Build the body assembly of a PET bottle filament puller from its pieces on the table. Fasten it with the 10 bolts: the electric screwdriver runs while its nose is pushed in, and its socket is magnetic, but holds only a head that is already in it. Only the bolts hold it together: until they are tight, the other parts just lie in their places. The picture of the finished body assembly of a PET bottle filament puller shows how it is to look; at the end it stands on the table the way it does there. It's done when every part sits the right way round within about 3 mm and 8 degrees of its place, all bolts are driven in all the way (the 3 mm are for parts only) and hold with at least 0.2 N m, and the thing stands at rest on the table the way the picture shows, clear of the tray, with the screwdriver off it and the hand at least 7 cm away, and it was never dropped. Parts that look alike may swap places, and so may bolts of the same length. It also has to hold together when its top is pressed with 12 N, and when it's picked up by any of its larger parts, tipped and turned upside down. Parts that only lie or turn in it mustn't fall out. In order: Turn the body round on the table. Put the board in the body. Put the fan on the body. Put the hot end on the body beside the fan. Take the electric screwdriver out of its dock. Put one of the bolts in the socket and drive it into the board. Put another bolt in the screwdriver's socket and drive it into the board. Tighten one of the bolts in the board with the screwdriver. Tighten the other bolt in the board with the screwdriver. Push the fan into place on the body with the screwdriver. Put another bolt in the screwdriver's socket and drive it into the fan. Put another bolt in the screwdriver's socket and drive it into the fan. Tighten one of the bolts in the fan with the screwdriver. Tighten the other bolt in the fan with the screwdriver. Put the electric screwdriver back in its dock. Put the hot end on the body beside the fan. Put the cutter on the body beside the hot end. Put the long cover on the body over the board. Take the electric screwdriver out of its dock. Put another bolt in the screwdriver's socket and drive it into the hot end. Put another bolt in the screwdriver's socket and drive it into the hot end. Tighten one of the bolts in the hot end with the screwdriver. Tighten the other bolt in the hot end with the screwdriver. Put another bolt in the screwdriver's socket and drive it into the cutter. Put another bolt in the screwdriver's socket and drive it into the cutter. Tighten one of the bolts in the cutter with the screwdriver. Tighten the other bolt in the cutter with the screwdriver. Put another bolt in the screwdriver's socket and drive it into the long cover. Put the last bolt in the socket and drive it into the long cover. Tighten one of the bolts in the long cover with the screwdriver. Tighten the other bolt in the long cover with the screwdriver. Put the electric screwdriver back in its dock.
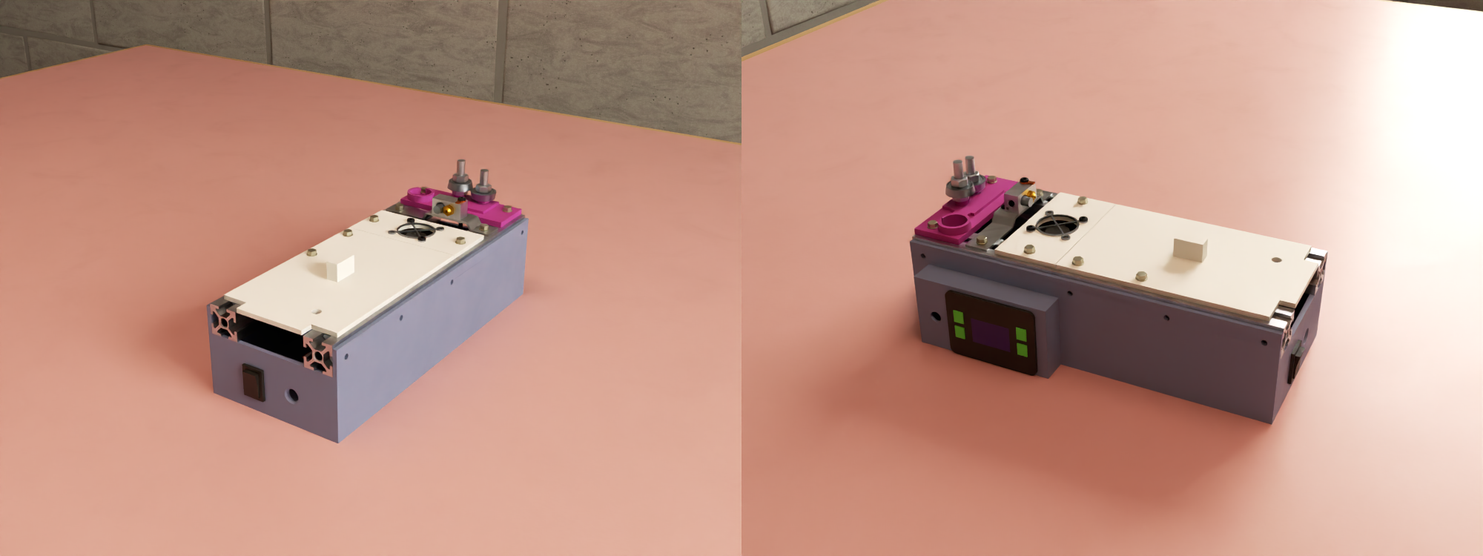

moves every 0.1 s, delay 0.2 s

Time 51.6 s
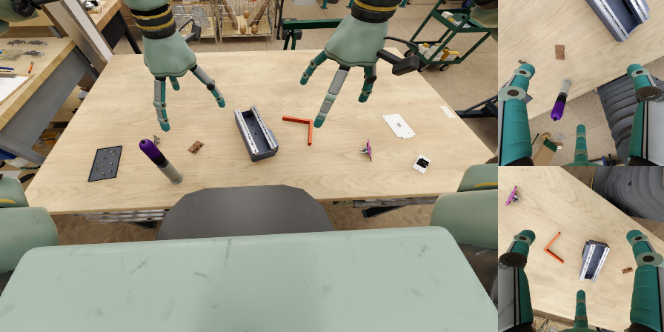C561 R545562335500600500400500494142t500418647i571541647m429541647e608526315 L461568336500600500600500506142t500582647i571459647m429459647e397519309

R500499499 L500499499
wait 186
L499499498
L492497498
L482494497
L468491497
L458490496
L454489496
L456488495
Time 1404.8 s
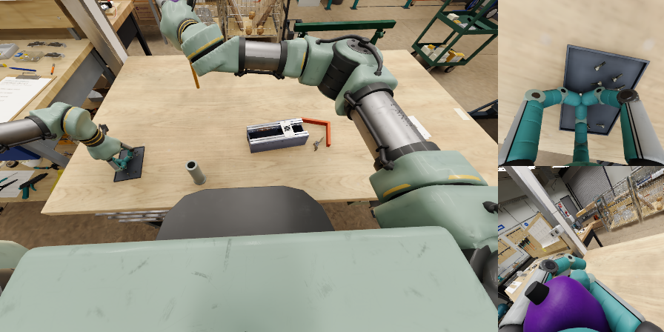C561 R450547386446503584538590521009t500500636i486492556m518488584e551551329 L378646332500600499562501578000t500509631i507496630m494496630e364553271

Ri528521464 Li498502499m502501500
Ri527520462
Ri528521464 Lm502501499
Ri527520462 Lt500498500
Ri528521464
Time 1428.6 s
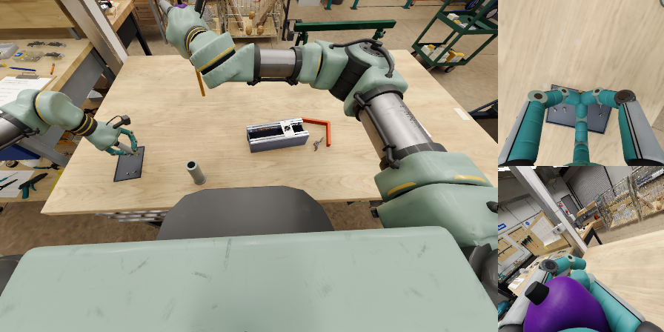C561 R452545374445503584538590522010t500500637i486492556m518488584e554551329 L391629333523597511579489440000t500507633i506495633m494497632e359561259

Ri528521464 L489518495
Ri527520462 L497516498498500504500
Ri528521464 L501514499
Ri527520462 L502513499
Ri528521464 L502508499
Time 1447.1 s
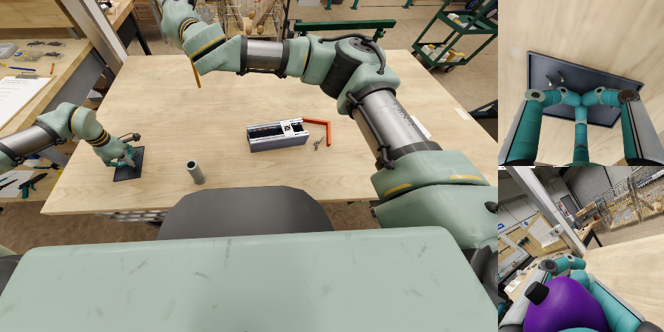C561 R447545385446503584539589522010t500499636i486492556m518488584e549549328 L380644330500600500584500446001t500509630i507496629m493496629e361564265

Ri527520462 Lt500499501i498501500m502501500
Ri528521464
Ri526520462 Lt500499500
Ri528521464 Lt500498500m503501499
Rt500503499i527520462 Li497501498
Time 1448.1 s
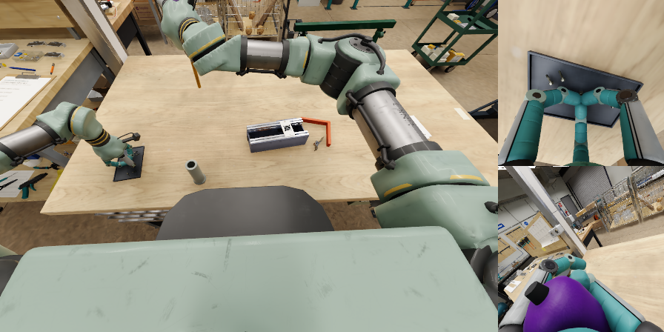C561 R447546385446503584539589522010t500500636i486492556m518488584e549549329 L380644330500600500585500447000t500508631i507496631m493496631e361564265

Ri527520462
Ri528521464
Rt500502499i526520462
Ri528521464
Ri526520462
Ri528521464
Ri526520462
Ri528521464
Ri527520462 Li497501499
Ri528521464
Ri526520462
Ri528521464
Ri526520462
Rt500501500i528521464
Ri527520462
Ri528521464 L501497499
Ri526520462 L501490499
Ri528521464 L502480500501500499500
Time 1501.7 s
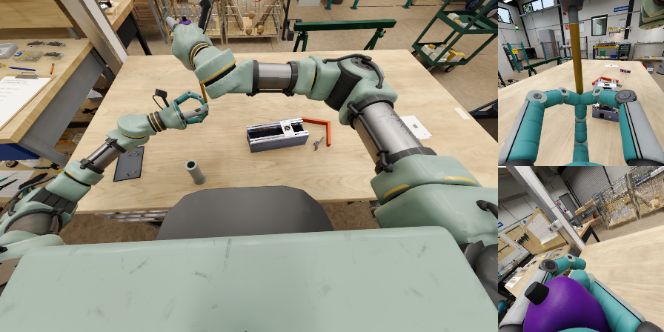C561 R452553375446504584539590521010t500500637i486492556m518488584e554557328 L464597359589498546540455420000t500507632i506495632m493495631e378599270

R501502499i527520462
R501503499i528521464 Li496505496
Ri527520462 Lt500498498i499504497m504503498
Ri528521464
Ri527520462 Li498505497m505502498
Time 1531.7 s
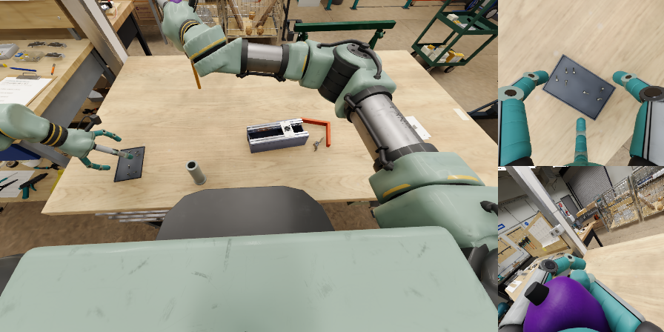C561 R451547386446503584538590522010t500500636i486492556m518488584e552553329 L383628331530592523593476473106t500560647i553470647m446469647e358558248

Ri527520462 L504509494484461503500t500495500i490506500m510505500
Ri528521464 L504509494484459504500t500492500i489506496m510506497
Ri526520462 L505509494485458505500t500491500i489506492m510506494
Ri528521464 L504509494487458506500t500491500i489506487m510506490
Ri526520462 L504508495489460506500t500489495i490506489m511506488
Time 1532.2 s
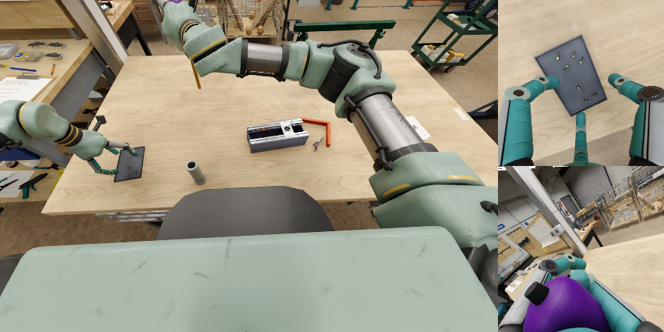C561 R451547386446503584539590522009t500500636i486492556m518488584e552553329 L384632329516598513592481535077t500553647i537479645m461478645e359560253

Ri528521464 L504507495491464506500t500488492i491505494m510506492
Ri526520462 L504506495492470506500t500488489i491505498m509505496
Rt500502499i528521464 L503505496494478505500t500488490i489506499m508505498e504503514
Ri526520462 L503502498497485504500t500491493i493504499m510506499
Ri528521464 Lt500493497i495503500m505503500
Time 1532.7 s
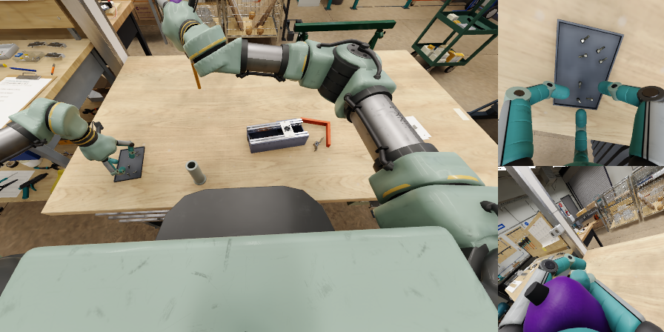C561 R450547386446503584539590522009t500500636i486492556m518488584e552553329 L385637326502600502559497581042t500535637i522487633m477487633e361564259

Ri526520462 Lt500495499i497502500m504502500
Rt500502500i528521464 Lt500495500m503501500
R501498498i527520462 Lt500496500
Ri528521464 Lt500493500
Ri526520462 Lm501501500
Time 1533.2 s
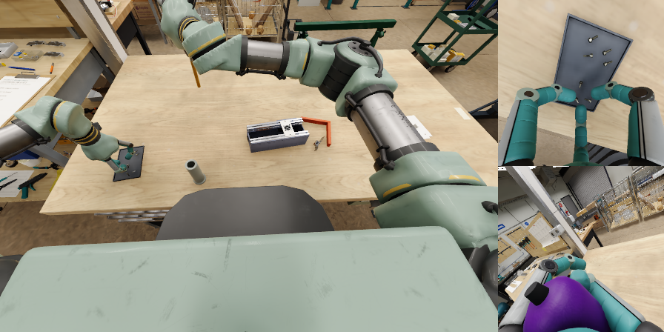C561 R447545384445503584538590522010t500500636i486492556m518488584e549551328 L382635324500600500550500586023t500524632i515492632m485491633e359561259

Ri528521464 Lt500495500
Ri526521462 Lt500499499i497501499m503502498
Ri528521464 Lt500498498i495503497m505503497
Ri526521462 Lt500499500i500500501m499500500
Ri528521464 Li502499501
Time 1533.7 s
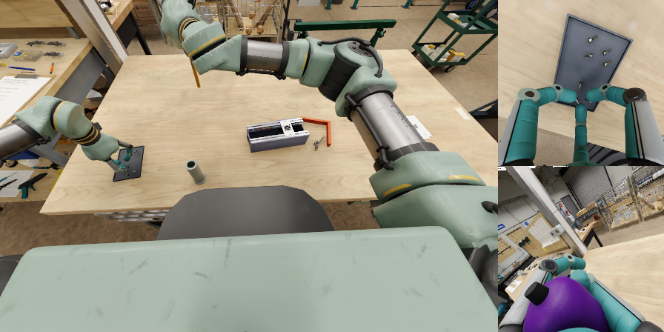C561 R447545384445503584538590522010t500499637i486492556m518488584e549551328 L382635324500600500550500586016t500518632i513492632m487492632e359561259

Ri527520462 Lm497498502
Rt500503498i528521464
Ri527520462
Ri528521464
Ri527520462
Ri528521464
Ri527520462
Ri528521464
Ri526520462
Ri528521464
Ri526520462
Ri528521464
Ri526520462
Rt500502499i528521464
Ri526520462
Ri528521464
Ri526520462
Ri528521464
Ri526520462 L501501498500502500500
Ri528521464 L500508498500507500500
Ri526521462 L500514498500511500500
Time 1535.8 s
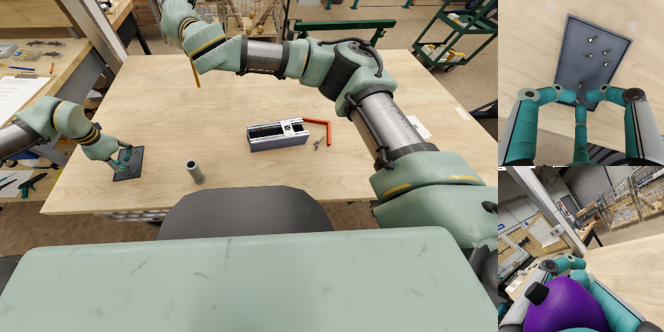C561 R447545384445503584538590522010t500500636i486492556m518488584e549551328 L382635324500600500550500586017t500517632i514492633m486492633e359561259

Ri528521464 L500516499500511500500
Ri526521462 L500514499500508500500
Ri528521464 L501512499
Rt500501499i527520462 L501509499500502500500
Ri528521464
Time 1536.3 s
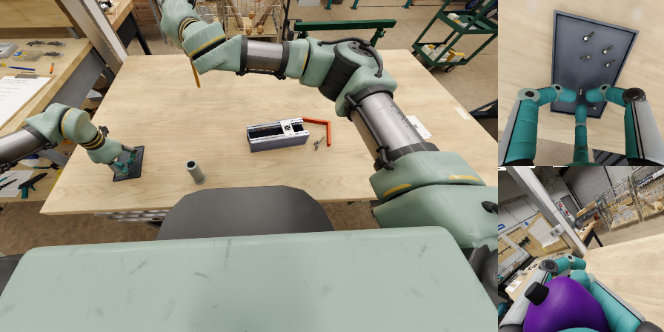C561 R447545384445503584538590522010t500500636i486492556m518488584e549551328 L382641324500600500561500579017t500517632i514492633m486492633e359563259

Ri527520462
Ri528521464
Ri527520462 Lt500499500i499501500m501501500
Ri528521464 Lt500497499i497502498m504502498
Ri527520462 Lt500495497i494504496m506504496
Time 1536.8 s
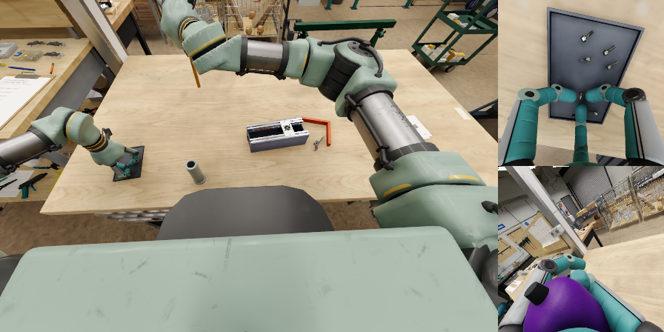C561 R447545384445503584538590522010t500499636i486492556m518488584e549551329 L382643324500600500563500578017t500516632i514492632m486492632e359564260

Rt500502500i528521464 Lt500495498i494504496m506504496
Ri527520462
Ri528521464 Lt500498500i497502499m503502499
Rt500503499i527520462 Lt500498500i497501500m503501500
Ri528521464
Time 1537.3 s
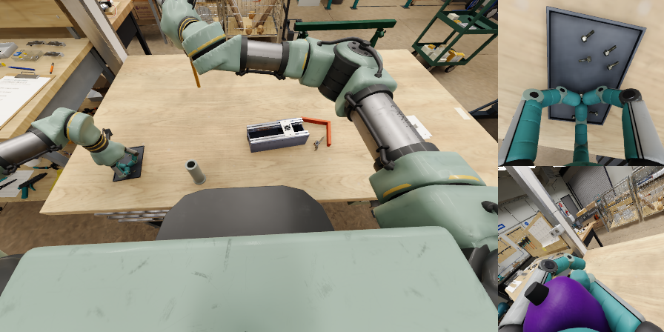C561 R447545384445503584538590522010t500499637i486492556m518488584e549551328 L382644324500600500563500578003t500511630i508496628m492496628e360564260

Ri527520462 Lt500497499i497502499m503501499
Ri528521464 L502499501m503501499
Ri527520462 L503499504t500498500i498502499m502501500
Ri528521464 L504499507t500499501i499501500m500500501
Ri526520462 L504498507500502500500t500500501i500500501
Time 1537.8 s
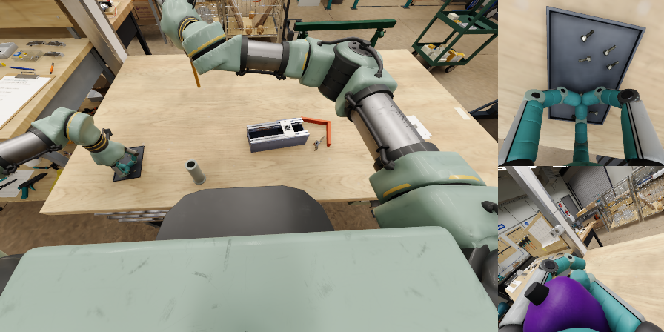C561 R447545384445503584538590522010t500499637i486492556m518488584e549551328 L382644324500600500562500578000t500509630i507496630m494497629e360565260

Ri528521464 L504498506500503500500m499499501
Rt500503498i526520462 L503498505500504500500
Ri528521464 L503499504t500501501i500500501m499499501
Ri527520462 Lt500503501i502498501m497498501
Ri528521464 Lt500505502i504497502m495497502
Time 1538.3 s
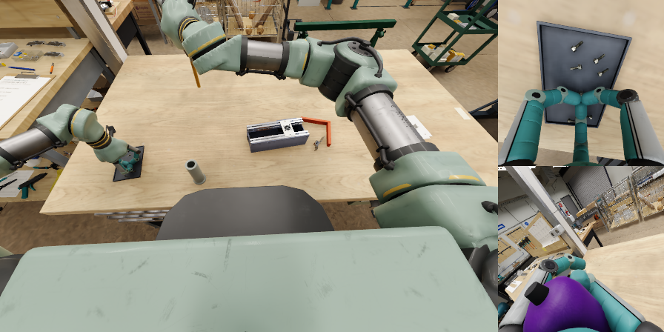C561 R447545384445503584538590522010t500499637i486492556m518488584e549551328 L383644327500600500565500576001t500509631i508496631m493496631e361565263

Ri526520462 L501499499t500505501i505497501
Ri528521464 Lt500505502i505498502m496498502
Ri526521462 Lt500504501i505498501m496498501
Ri528521464 L500499499t500506501i506497501m494497501
Ri526521462 L500498499
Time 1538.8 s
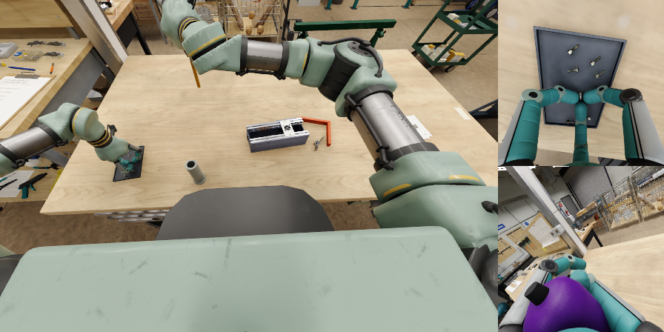C561 R447545384445503584538590522009t500500636i486492556m518488584e549551328 L383643328500600500566500575010t500514632i511493632m489493632e361565264

Ri528521464 L500494499i504498501
Ri527520462 L501489498t500502501i503499501m497498501
Ri528521464 L501488498t500499500i500500499m501500500
Ri527520462 Lt500496498i495502497m505503497
Ri528521464 Lt500493497i492504496m508505496
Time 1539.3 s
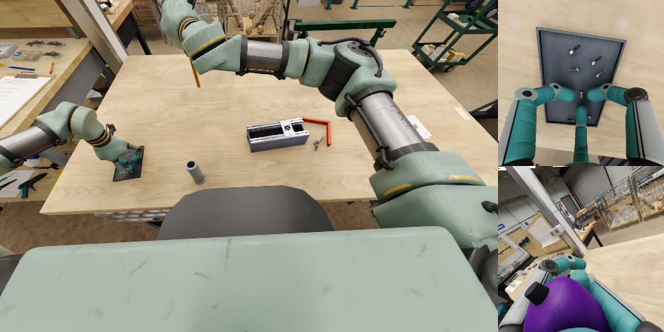C561 R447545384445503584538590522009t500500636i486492556m518488584e549551328 L383642328500600500566500575022t500519633i517491633m483491633e361565263

Ri527520462 Lt500494497i492504496m507504495
Ri528521464 Lt500501501i501499502m498499502
Ri527520462 L501498499i504498503
Rt500502499i528521464
Ri526520462
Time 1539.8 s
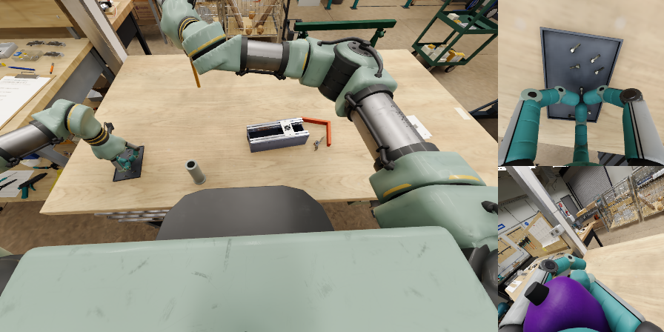C561 R447545384445503584538590522009t500500636i486492556m518488584e549551328 L383640328500600500566500575011t500514631i511493630m489494630e361564263

Ri528521464
Ri526520462
Ri528521464
Rt500502500i526520462
Ri528521464
Ri526520462
Ri528521464
Ri526520462
Ri528521464
Ri526520462
Ri528521464
Rt500502498i526520462
Ri528521464
Ri526520462
Ri528521464
Ri527521462
Ri528521464
Ri526520462 L501500499
Ri528521464 L501504499
Rt500503499i527520462 L501507499500499500500
Ri528521464 L501508499
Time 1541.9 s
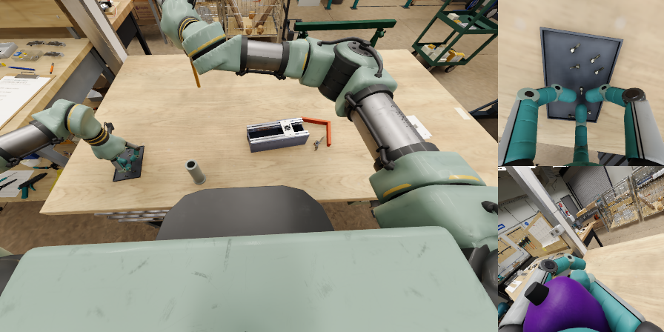C561 R447545384445503584538590522010t500499636i486492556m518488584e549551328 L383641328500600500566500575017t500516632i514492632m486492633e361564263

Ri527520462 L501506499
Ri528521464
Ri526520462
Ri528521464 Li500500501
Ri526521462 Lt500501501
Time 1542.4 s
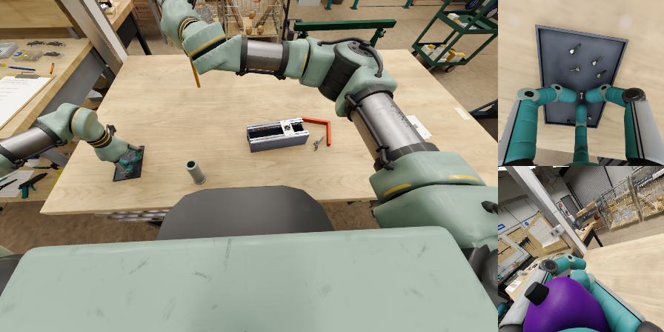C561 R447545384445503584538590522010t500500636i486492556m518488584e549551328 L383643328500600500565500576017t500516632i514492632m486492632e361565263

Ri528521464
Ri526521462
Rt500502499i528521464
Ri527520462 Lm500500501
Ri528521464
Ri527520462 Li500500502
Ri528521464 Lt500501502
Ri527520462 Lt500500501i499500500m501500500
Ri528521464 Lt500497499i497502498m504502498
Ri527520462 Lt500495497i494504496m507504496
Ri528521464 Lt500495497i494504496m507504496
Ri526520462 Lt500496498i495503497
Ri528521464 Li497502499m503502499
Ri526521462 Lt500499501i499501500m501501500
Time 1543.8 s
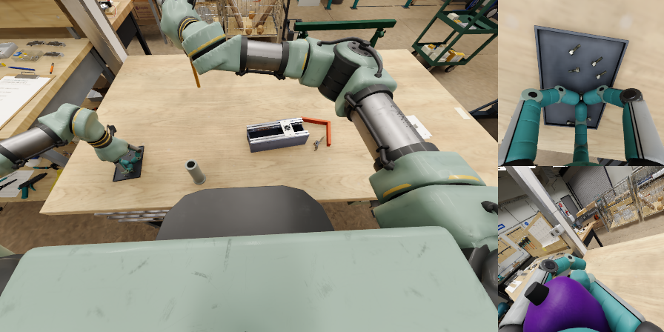C561 R447545384445503584538590522010t500500636i486492556m518488584e549551328 L383644328501600500565500576006t500512630i509495629m491495629e361566263

Rt500501499i528521464 Lt500498500i497501499m502501499
Ri526521462 Li497502499m503501499
Ri528521464 Lt500499500i497501499
Ri527520462 Lt500500501i499500500m501500500
Ri528521464 Lm501500500
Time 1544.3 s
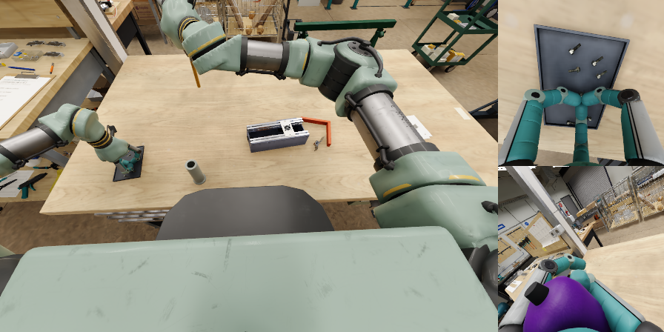C561 R447545384445503584538590522010t500499636i486492556m518488584e549551328 L383644328500600500565500576001t500509629i507496629m493497629e361566263

Ri527520462 Li499501500
Ri528521464 Lt500499501
Rt500502500i527520462 Li498501500
Ri528521464 Lm502500500
Ri527520462 Lt500499500
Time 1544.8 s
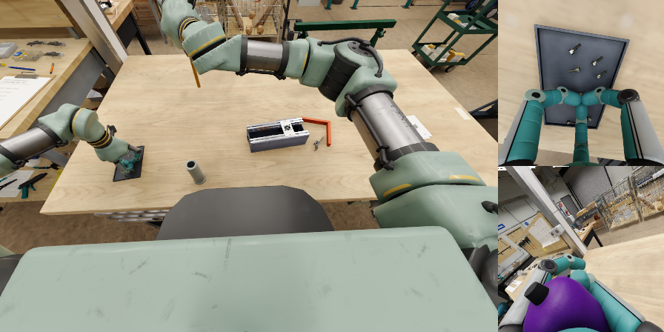C561 R447545384445503584538590522010t500499636i486492556m518488584e549551328 L383644328500600500565500576001t500509630i507496630m493496630e361565263

Rt500503499i528521464 Lm502501499
Ri527520462 Li497502499
Ri528521464
Ri527520462 Lm503501499
Ri528521464
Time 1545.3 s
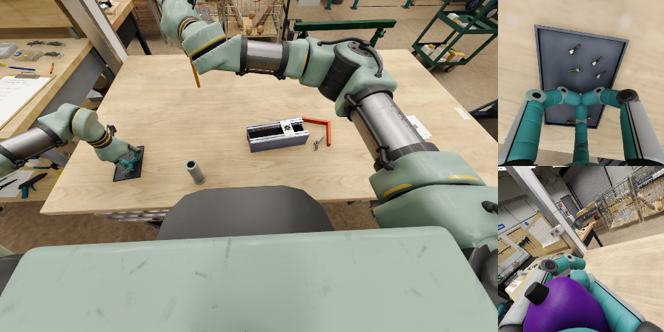C561 R447545384445503584538590522010t500499637i486492556m518488584e549551328 L383644328500600500565500576001t500509631i507496631m493496630e361565263

Ri527520462 Lt500498499
Ri528521464
Ri527520462
Rt500503498i528521464
Ri527520462
Ri528521464
Ri527520462
Ri528521464
Ri526520462 Lt500498500
Ri528521464
Ri526521462
Ri528521464 Li497502498
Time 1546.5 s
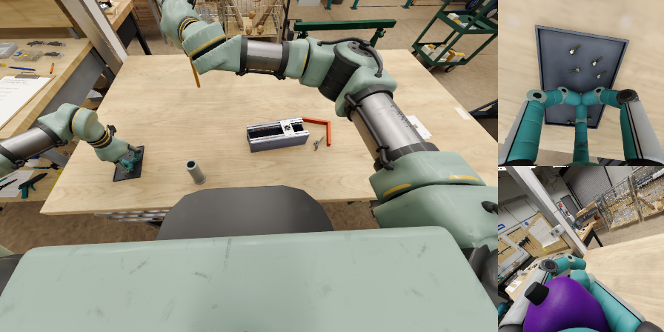C561 R447545384445503584538590522009t500500636i486492556m518488584e549551328 L383644328500600500565500576000t500508631i507496631m493496631e361565263

Ri526521462 Lt500498499
Ri528521464
Ri527520462
Ri528521464
Ri527520462 L501498499
Ri528521464 L501492499
Ri527520462 L501483499
Ri528521464 L504470500502502498500
Ri527520462 L511463502505507494500
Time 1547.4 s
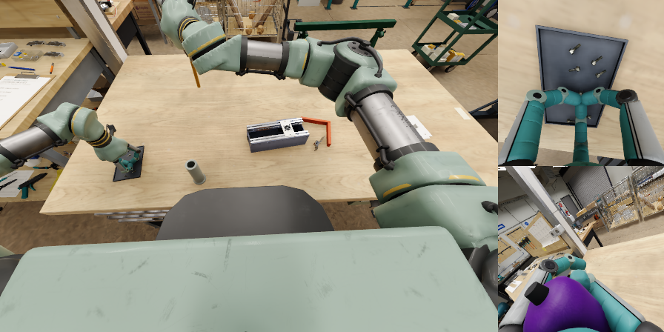C561 R447545384445503584538590522009t500500636i486492556m518488584e549551328 L383643328500600499565500576000t500508631i507496631m493496631e361565263

Ri528521464 L524464506510515487500
Rt500502499i526520462 L537468510514523481500
Ri528521464 L544472513518527477500
Ri527520462 L546474515522528477500
Ri528521464 L546474516525527477500
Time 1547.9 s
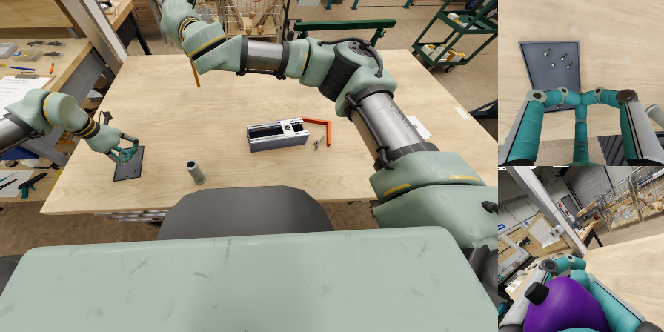C561 R447545384445503584538590522010t500500636i486492556m518488584e549551328 L395627332523597512579474556000t500508631i507496631m493496631e358561258

Ri526520462 L547474515527526478500
Ri528521464 L548475515529524479500
Rt500502500i526521462 L547476515531522480500
Ri528521464 L547477516533520481500
Ri526521462 L547477517535518483500
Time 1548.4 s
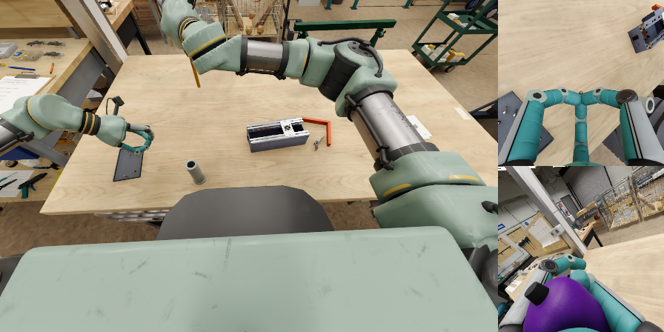C561 R447545384445503584538590522010t500500636i486492556m518488584e549551328 L415617339558576530578438509000t500508631i507496631m493496631e358563255

Ri528521464 L548477517537516483500
Ri527520462 L549476516538514484500
Ri528521464 L549476515539511485500
Ri527520462 L548476515539508485500
Ri528521464 L547478516536505486500
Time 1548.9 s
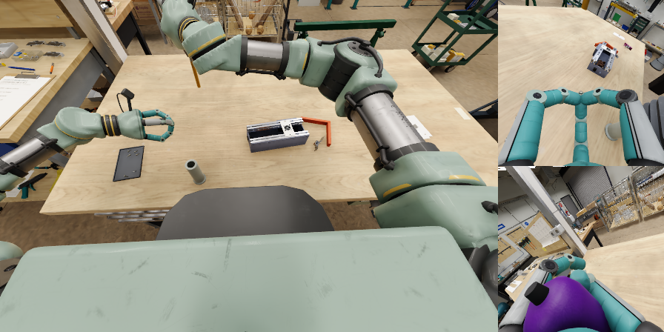C561 R447545384445503584538590522010t500499637i486492556m518488584e549551328 L437605347583536543554432452000t500508631i507496631m493496631e361574257

Rt500502498i527520462 L545482517531503488500
Ri528521464 L542487517521501493500
Ri527520462 L537492515511500496500
Ri528521464 L530495512504500499500
Ri527520462 L521497507
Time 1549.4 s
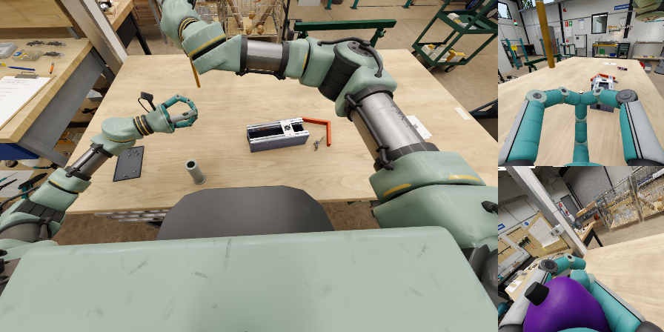C561 R447545384445503584538590522010t500499636i486492556m518488584e549551328 L457596356589500545540454421000t500508631i507496631m493496631e375598263

Ri528521464 L512498503
Ri526520462
Ri528521464
Rt500503499i526521462 L501498499
Ri528521464
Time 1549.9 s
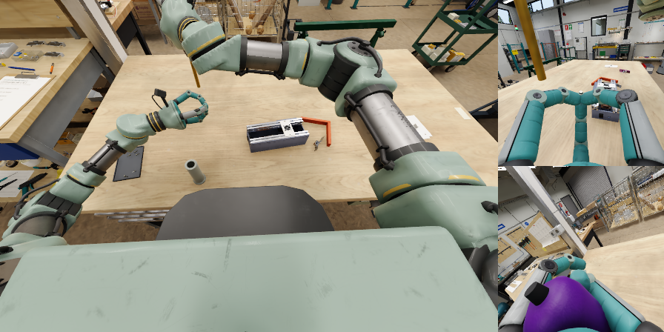C561 R447545384445503584538590522010t500499636i486492556m518488584e548551328 L464596359589498545540455420000t500508631i507496631m493496631e380601269

Ri526521462
Ri528521464
Ri527520462
Ri528521464
Ri527520462
Ri528521464
Ri527520462
Ri528521464
Rt500502499i527520462
Ri528521464
Ri527520462
Ri528521464
Ri526520462
Ri528521464
Ri527520462
Ri528521464
Ri526520462
Ri528521464
Ri526521462
Ri528521464
Ri526521462
Rt500501499i528521464
Ri527520462
Ri528521464
Ri527520462
Ri528521464
Ri527520462
Ri528521464
Rt500502500i527520462
Ri528521464
Ri527520462
Rt500503499i528521464
Ri527520462
Ri528521464
Ri527520462
Ri528521464
Ri527520462
Rt500503498i528521464
Ri527520462
Ri528521464
Ri526520462
Ri528521464
Ri526521462
Ri528521464
Ri526521462
Ri528521464
Ri527520462
Ri528521464
Ri527520462
Ri528521464
Ri527520462
Ri528521464
Ri527520462
Ri528521464
Ri527520462
Ri528521464
Rt500502499i526520462
Ri528521464
Ri527521462
Ri528521464
Ri526520462
R502498496i528521464
R506500488i527520462
R511501480i528521464
R515502473t500501500i527520462
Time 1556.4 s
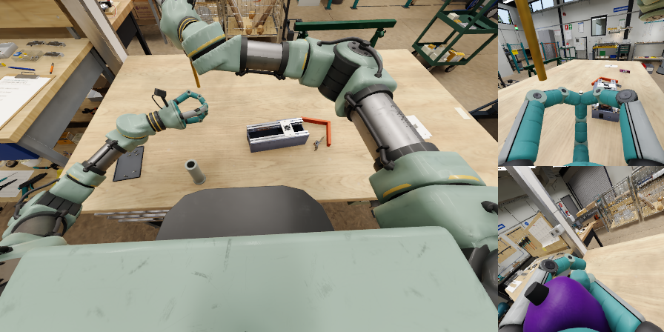C561 R447545384445503584538590522010t500500636i486492556m518488584e549551328 L464596359589498545540455420000t500508631i507496631m493496631e380601269

R516503473i528521464
R512505480i526520462
R507507488i528521464
Ri526521462
Ri528521464
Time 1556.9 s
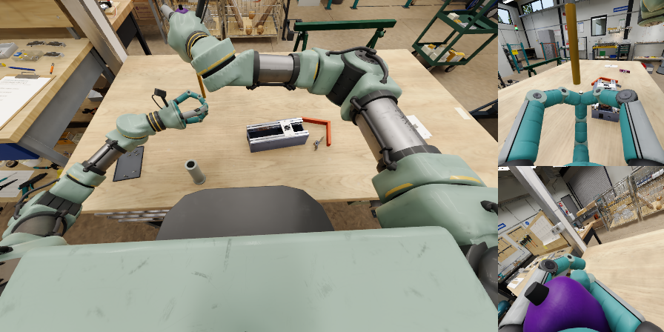C561 R452548374445503584538590522010t500499637i486492556m518488584e554554328 L464596359589498545540455420000t500508631i507496631m493496631e380601269

Rt500502499i526521462 L501498499
Ri528521464
Rt500503499i527520462
Ri528521464
Ri527520462
Ri528521464
Ri527520462
Rt500503498i528521464
Ri527520462
Ri528521464
Ri527520462
Ri528521464
Ri526520462
Ri528521464
Ri526521462
Rt500502499i528521464
Ri526521462
Ri528521464
Ri527520462
Ri528521464
Ri527520462
Ri528521464
Ri527520462
Rt500501499i528521464
Ri527520462
Ri528521464
Ri527520462
Ri528521464
Ri526521462
Ri528521464
Ri526521462
Rt500502499i528521464
Ri527520462
Ri528521464
Rt500503500i527520462
Ri528521464
Ri527520462
Ri528521464
Ri527520462
Rt500503498i528521464
Ri527520462
Ri528521464
Ri527520462
Ri528521464
Ri527520462
Ri528521464
Rt500502499i526521462
Ri528521464
Ri526521462
Ri528521464
Ri526521462
Ri528521464
Rt500501499i527520462
Ri528521464
Ri527520462
Ri528521464
Ri527520462
Ri528521464
Rt500502499i527520462
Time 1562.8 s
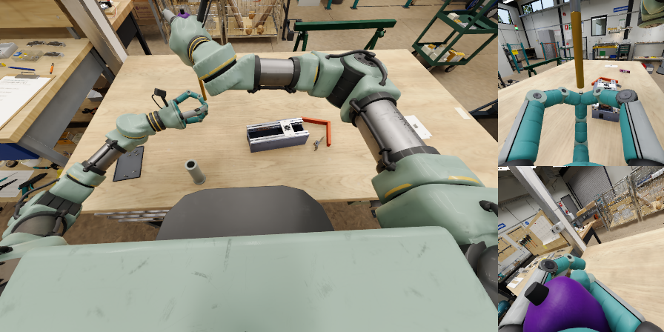C561 R452549374445503584538590522010t500500636i486492556m518488584e554556328 L464596359589498545540455420000t500508631i507496631m493496631e380601269

Ri528521464
Ri527520462
Rt500503499i528521464
Ri527520462
Ri528521464
Ri527520462
Ri528521464
Ri526520462
Ri528521464
Ri527521462
Ri528521464
Ri526521462
Ri528521464
Ri527521462
Ri528521464
Ri527520462
Ri528521464
Ri527520462
Ri528521464
Ri527520462
Ri528521464
R502499498i527520462
R502500498i528521464
Ri527520462
R501500499i528521464
Ri526521462
Ri528521464
R501498498i526521462
Ri528521464
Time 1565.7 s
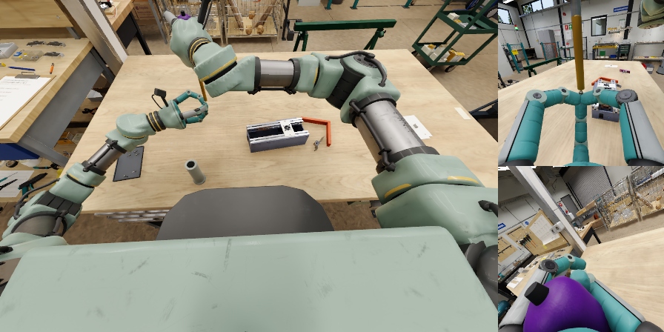C561 R453550374445503584538590522010t500500636i486492556m518488584e554556328 L464596359589498545540455420000t500508631i507496631m493496631e380601269

Ri527520462
R502499498i528521464
R501499498i527520462
Ri528521464
Ri527520462
R501499499i528521464
Ri527520462
Ri528521464
R502498499i527520462
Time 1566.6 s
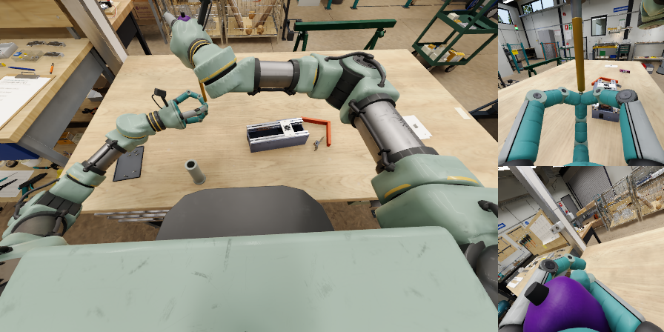C561 R452550373445503584538590522010t500500636i486492556m518488584e554556328 L464596359589498545540455420000t500508631i507496631m493496631e380601269

R502499499i528521464
Ri526521462
Ri528521464
R501499499i526521462
Ri528521464
R501499498i527520462
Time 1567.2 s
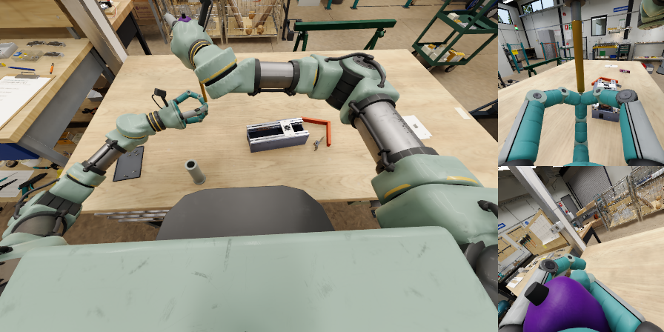C561 R453550374445503584538590522010t500500636i486492556m518488584e554557328 L464596359589498545540455420000t500508631i507496631m493496631e380601269

R501499498i528521464
Ri527520462
R501500499i528521464
R501498499i527520462
Ri528521464
